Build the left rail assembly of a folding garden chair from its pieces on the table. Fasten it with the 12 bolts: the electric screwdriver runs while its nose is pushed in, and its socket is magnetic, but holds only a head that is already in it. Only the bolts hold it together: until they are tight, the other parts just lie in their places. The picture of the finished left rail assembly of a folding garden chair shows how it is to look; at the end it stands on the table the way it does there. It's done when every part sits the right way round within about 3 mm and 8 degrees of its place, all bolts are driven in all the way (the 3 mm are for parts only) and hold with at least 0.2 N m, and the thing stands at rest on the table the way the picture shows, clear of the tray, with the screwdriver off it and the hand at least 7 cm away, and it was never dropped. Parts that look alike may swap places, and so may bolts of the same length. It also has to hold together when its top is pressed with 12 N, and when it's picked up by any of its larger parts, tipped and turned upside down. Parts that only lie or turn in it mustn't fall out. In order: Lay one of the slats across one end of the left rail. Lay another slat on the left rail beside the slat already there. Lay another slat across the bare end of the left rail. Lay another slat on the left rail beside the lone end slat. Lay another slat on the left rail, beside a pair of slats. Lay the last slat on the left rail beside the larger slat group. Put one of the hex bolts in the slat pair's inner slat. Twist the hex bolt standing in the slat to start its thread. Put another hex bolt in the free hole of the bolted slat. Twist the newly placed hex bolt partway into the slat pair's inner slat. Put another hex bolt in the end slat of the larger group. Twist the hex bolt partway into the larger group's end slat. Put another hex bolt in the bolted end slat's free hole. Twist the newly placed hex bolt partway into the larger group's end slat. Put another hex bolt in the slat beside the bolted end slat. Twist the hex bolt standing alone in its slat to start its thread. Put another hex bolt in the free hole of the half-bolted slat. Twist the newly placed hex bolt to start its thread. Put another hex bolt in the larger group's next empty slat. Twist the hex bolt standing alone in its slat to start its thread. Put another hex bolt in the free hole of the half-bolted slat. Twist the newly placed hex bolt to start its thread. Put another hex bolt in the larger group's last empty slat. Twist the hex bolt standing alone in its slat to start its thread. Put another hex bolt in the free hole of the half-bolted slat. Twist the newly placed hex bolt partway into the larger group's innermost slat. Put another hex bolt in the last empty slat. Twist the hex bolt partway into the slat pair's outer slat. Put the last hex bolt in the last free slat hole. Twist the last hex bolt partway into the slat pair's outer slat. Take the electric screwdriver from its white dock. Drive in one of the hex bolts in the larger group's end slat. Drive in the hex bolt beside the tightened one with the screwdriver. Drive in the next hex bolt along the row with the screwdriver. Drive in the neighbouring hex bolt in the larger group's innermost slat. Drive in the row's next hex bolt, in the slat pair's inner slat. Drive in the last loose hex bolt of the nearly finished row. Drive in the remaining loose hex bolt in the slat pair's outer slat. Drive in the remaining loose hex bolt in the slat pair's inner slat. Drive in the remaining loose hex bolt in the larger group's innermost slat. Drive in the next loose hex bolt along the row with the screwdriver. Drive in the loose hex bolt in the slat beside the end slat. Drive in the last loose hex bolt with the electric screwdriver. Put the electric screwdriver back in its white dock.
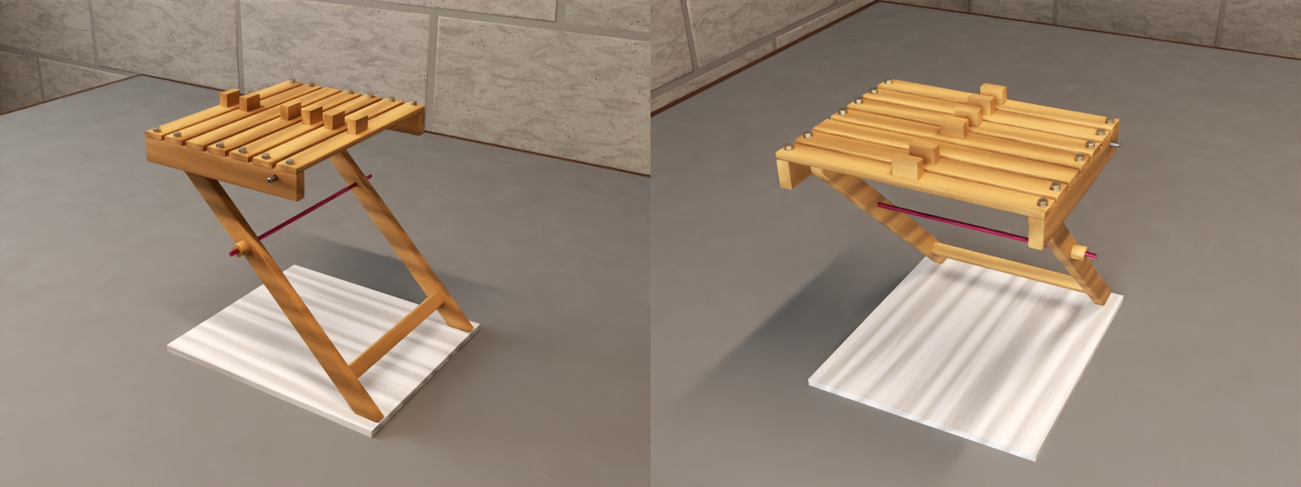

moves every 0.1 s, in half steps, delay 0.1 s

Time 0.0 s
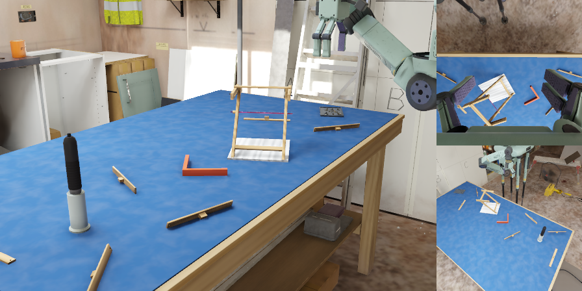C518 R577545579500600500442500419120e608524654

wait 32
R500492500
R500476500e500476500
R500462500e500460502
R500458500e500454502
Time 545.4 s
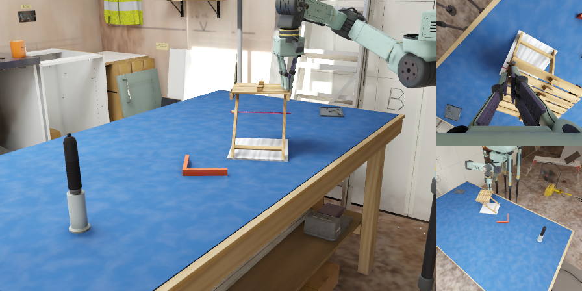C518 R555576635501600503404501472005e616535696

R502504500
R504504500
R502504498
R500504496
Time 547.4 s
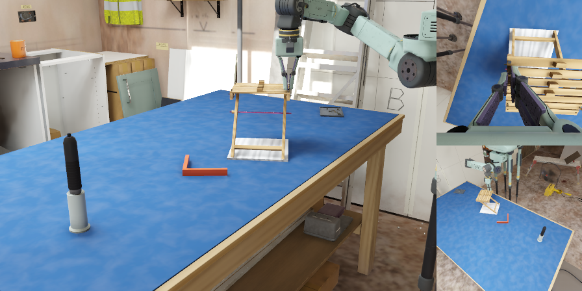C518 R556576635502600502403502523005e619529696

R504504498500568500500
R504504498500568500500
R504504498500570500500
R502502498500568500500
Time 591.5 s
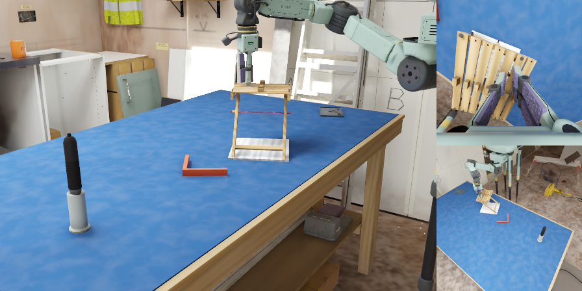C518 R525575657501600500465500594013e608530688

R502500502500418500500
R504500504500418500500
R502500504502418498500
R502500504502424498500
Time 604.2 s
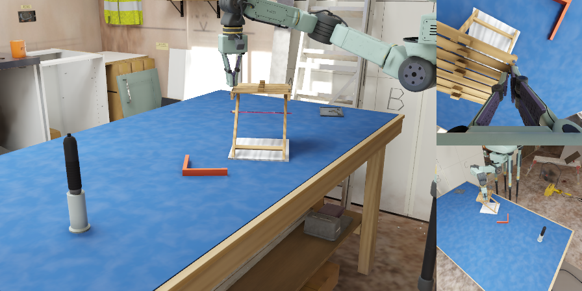C518 R511574641499600502404500473005e591536676

R502502496
R500504496
R498504498
hold
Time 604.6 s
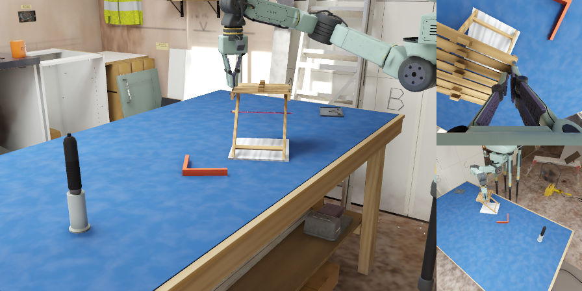C518 R511575641499600502404500473005e591536676

R498502502
R500502504
R502502504
R504502500
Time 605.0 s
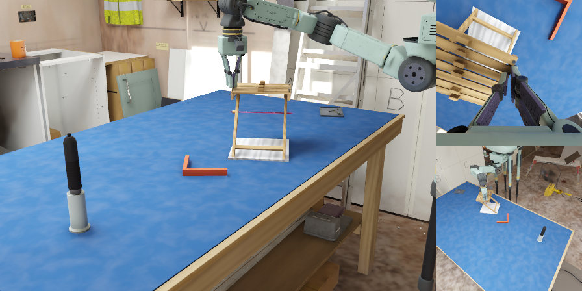C518 R512575641499600502404500473005e591537677

R502504498
R500504496
hold
R498502498
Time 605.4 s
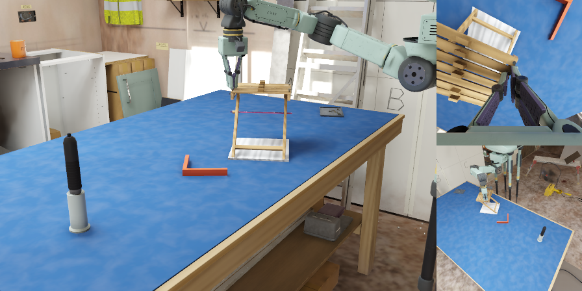C518 R512576641499600502404499473005e592537677

R498502502
hold
R500504502
hold
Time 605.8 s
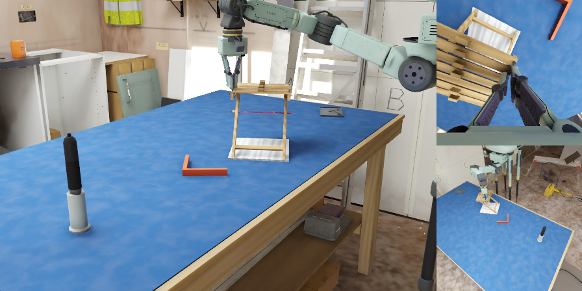C518 R511576641499600502404500473005e591537677

hold
hold
hold
R500504500
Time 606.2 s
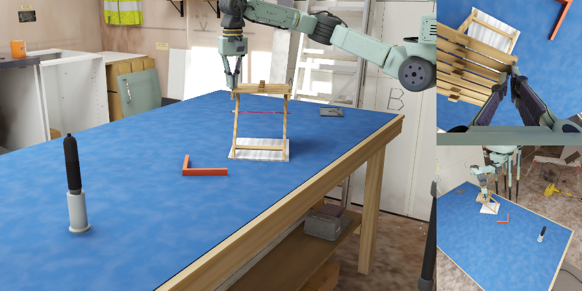C518 R511576641499600502404500473005e591537677

Re506490500
hold
hold
R500502500
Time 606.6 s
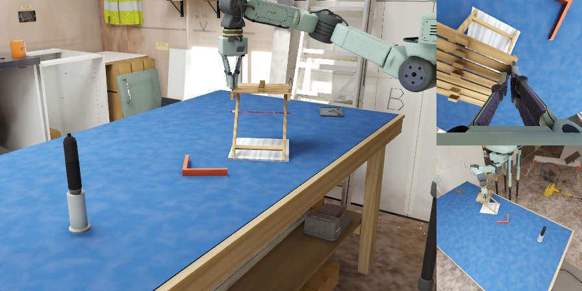C518 R511576641499600502404499473005e592535677

R502500500
hold
R500502500
R500502500
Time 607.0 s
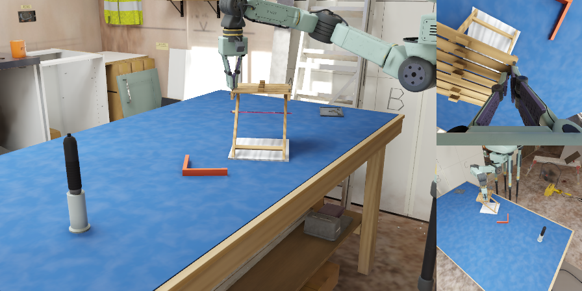C518 R512576641499600502404500473005e592535677

hold
hold
hold
hold
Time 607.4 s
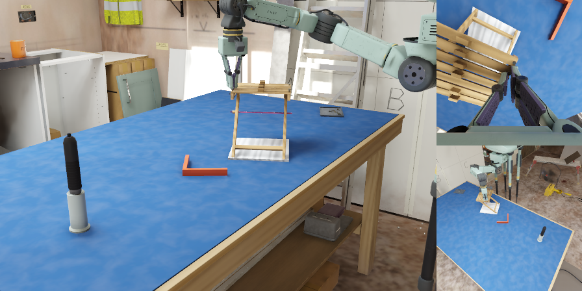C518 R512576641499600502404500473005e592535677

hold
hold
hold
hold
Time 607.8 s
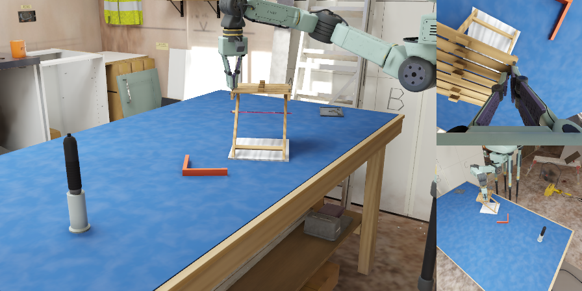C518 R512576641499600502404500473005e592535677

R498504502
R500504502
R502504502
hold
R504504498
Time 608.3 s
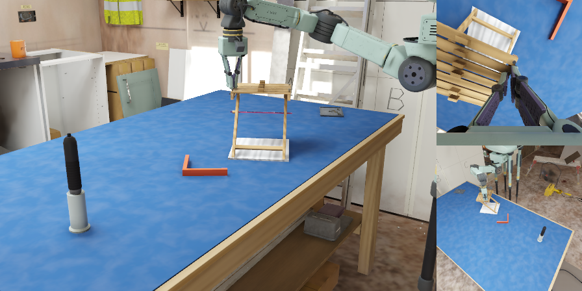C518 R512576641499600502404499473005e592535677

hold
R502504496
R498504496
hold
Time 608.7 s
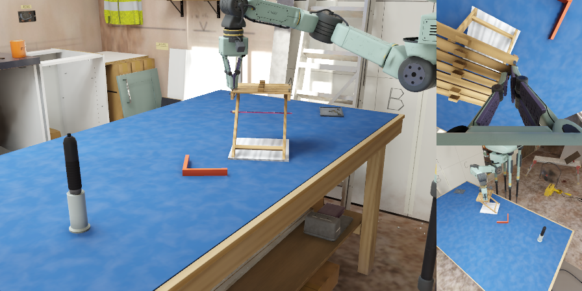C518 R512576641498600503404499473005e592535677

R498502498
R498504500
R500504502
R502504502
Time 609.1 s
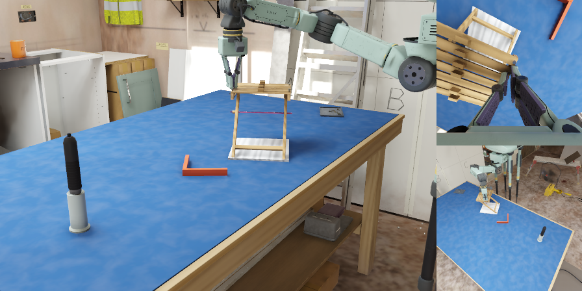C518 R511576641499600502404500473005e592535677

R504504500
R504504498
hold
R500504498500502498500
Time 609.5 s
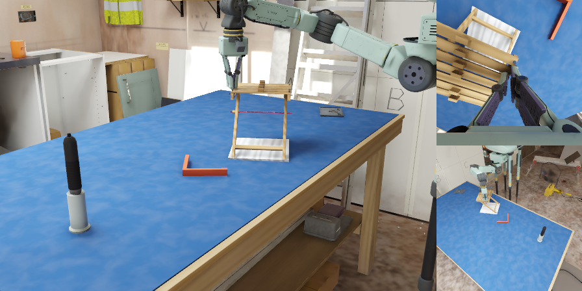C518 R512576641498600502404499473005e592535677

R500504498500522498500
R502504498500548500500
R504502498500564500500
R504504498498568500500
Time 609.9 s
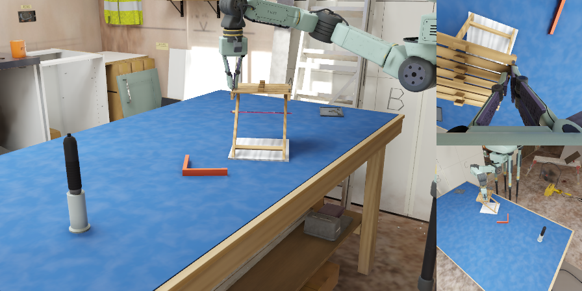C518 R512576641499600503401500490005e592535677

R504504498498570500500
R504504498500570500500
R504504498500570500500
R504504498500568500500
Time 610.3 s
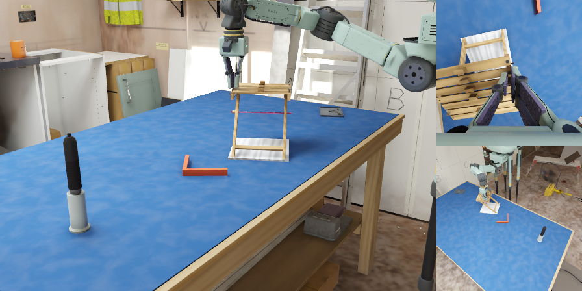C518 R513576641501600503410499544005e593532676

R504504496500570500500
R502504496500570500500
R502506496500568500500
R502504496500568500500
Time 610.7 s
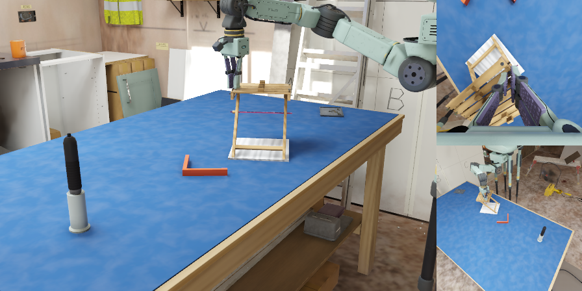C518 R514576640501600503438499578005e594530676

R502504496500570498500
R502506496498570498500
R500506496500570500500
R500504496500568500500
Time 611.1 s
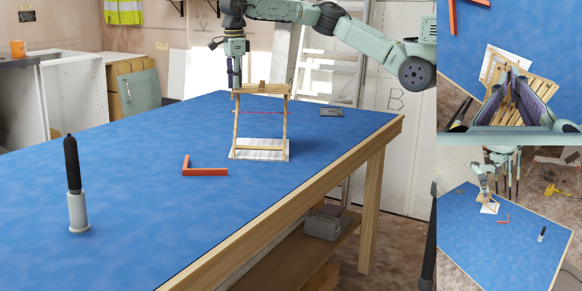C518 R514576639503600501483499599005e594528675

R500504496500568498500
R500506496500568498500
R500506498500548500500
hold
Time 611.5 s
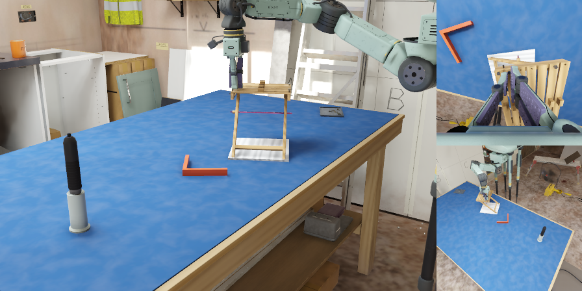C518 R514576639503600500533499595005e594526673

hold
hold
hold
hold
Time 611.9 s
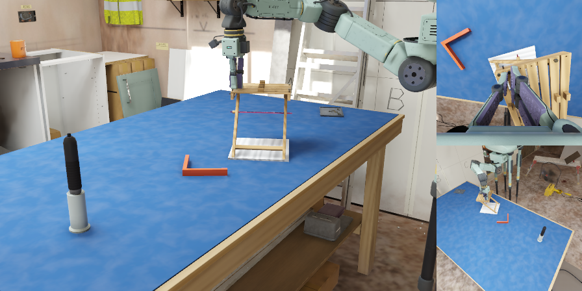C518 R514576638502600500540499592005e595525673

hold
hold
R502506500500500498514
R502506500500500498506
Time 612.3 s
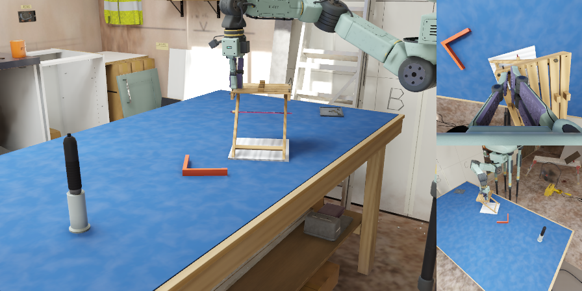C518 R514576638502600500540499592005e595525673

R500504500
hold
R500498500500494500500
R500498500498482498500
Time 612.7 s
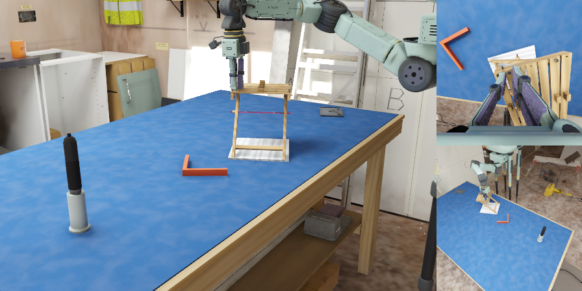C518 R514576639503600500540499592012e595525673

R500498502498462498500
R500500504500444500500
R500500504500434500500
R500500504500430500500
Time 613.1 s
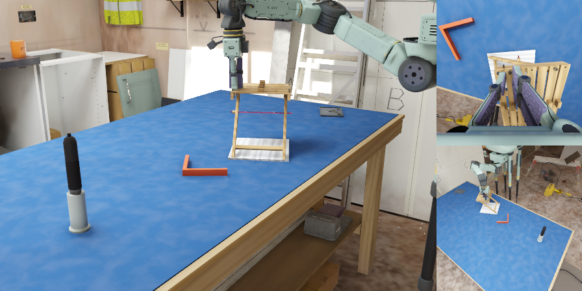C518 R514576639504600500516499599012e594527674

R498500504500428500500
R498500504500428500500
R498500504500428500500
R498502504500430500500
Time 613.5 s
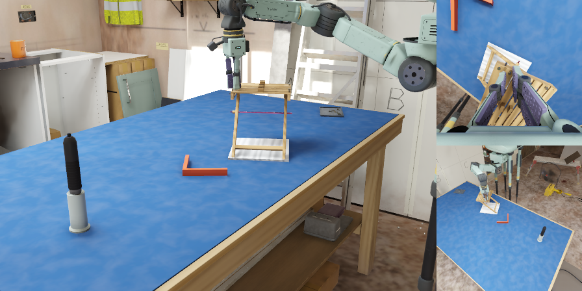C518 R514576640503600502465500594012e593529675

R498502504500428500500
R498500502500428500500
R498500502500428500500
R496500502500428500500
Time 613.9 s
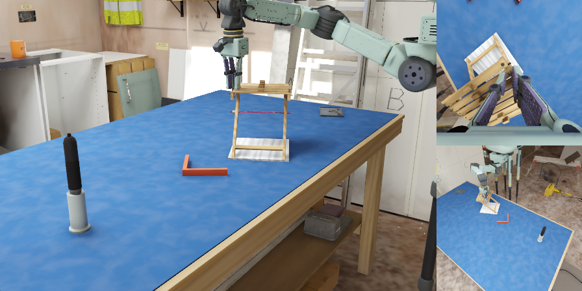C518 R513576640502600503419500559012e593532676

R496500502500430500500
R496500500500430500500
R496500500500430500500
R496500498500428500500
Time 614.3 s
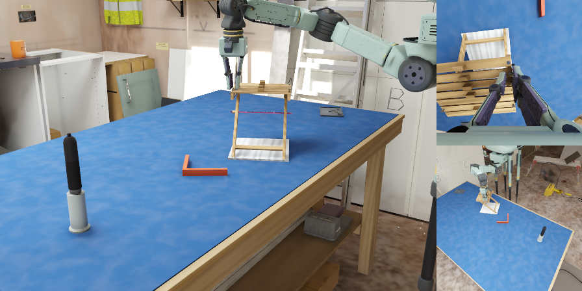C518 R512576641500600503402500518012e592534676

R496500500500440500500
R498500500500460500500
R500500500500480500488
hold
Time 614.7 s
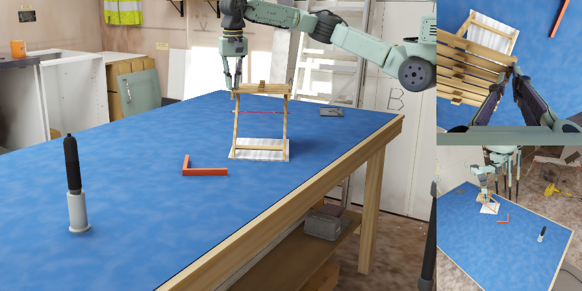C518 R512576641499600503403500476012e592536677

hold
R500500500500500500500
R500502500
R500504500
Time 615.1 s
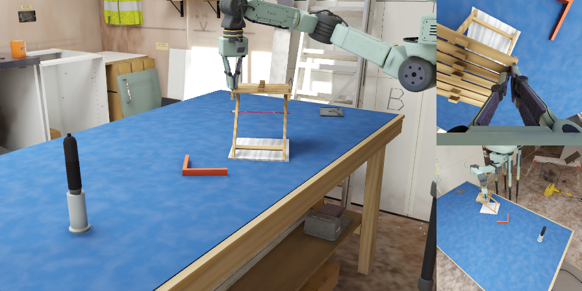C518 R512576641499600503404500473006e592536677

hold
R500506500
hold
hold
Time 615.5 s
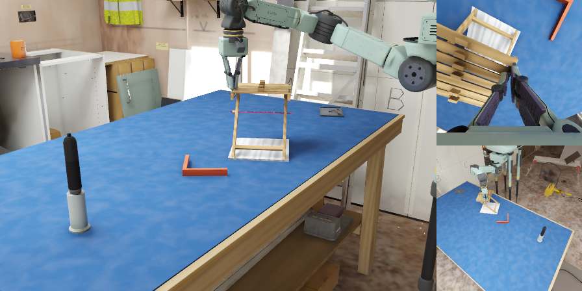C518 R512576641498600503404499473006e592536677

R500504500500520500500
R502504500500554500500
R504504500500578500500
R504504500500588500500
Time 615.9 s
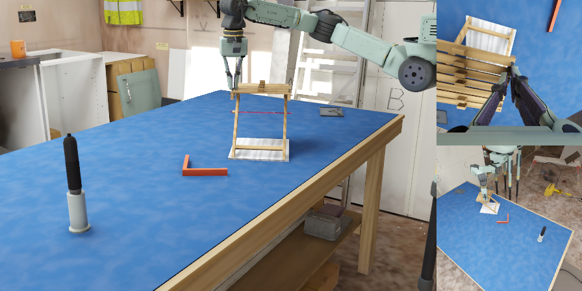C518 R512576641499600503400499498006e592535676

R504506500500588498500
R504506498500588498500
R504504498500592500500
R504504498500590500500
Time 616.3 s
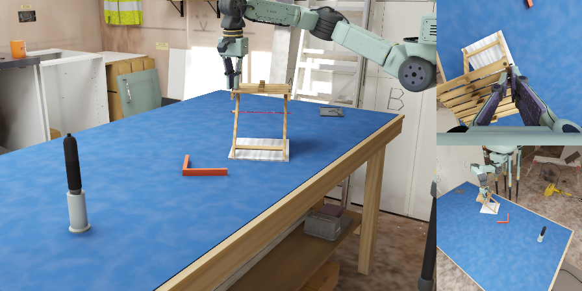C518 R513576640501600503423499564006e593532675

R504506496500592498500
R504506496500590498500
R504506496500588498500
R504506496500590498500
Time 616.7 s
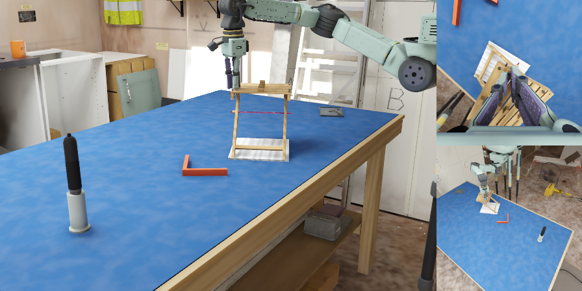C518 R513576640503600501477500597006e593529675

R502506494500592498500
R502506494500590498500
R502506496500570498500
R502506496500534498500
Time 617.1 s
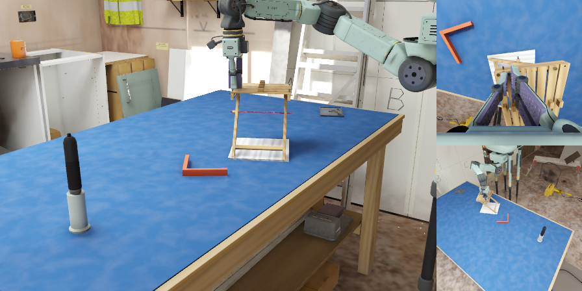C518 R513576639503600499537499593006e594527674

R502506498
R502506498500502498500
hold
hold
hold
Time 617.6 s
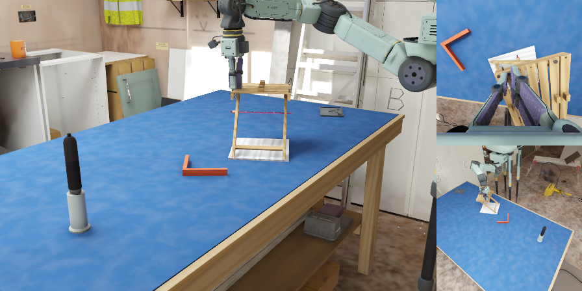C518 R513576639503600500541499591006e594526673

hold
hold
hold
R502506498498500498514
R502506498498500498506
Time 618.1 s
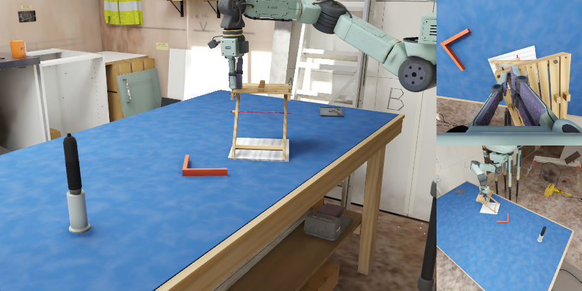C518 R513576639503600500541499591006e594526673

hold
R500504500
R500500500500492500500
R500496500500478500500
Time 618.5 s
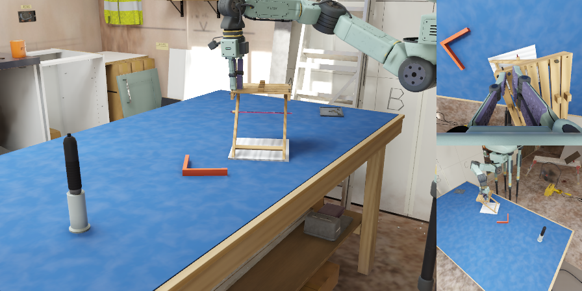C518 R513577639504600499541499591012e594527674

R500496502500460500500
R500500504500444500500
R500500504500434500500
R500500504500430500500
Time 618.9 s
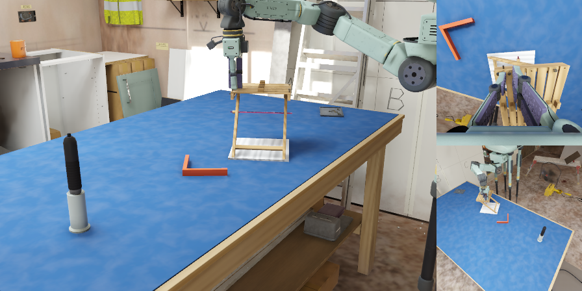C518 R514576639504600500509500600012e593528674

R498500504500430500500
R498500504500428500500
R498500502500428500500
R500500502500430500500
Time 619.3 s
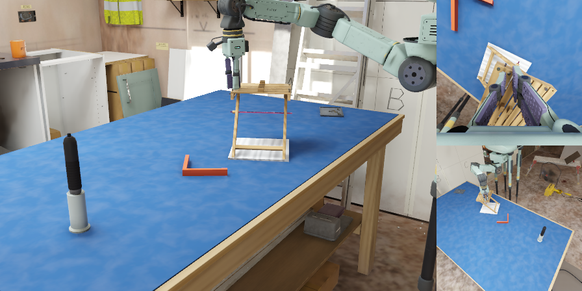C518 R513576640503600502459500591012e593531675

R498500502500428500500
R498500504500430500500
R496502502500430500500
R496500502500430500500
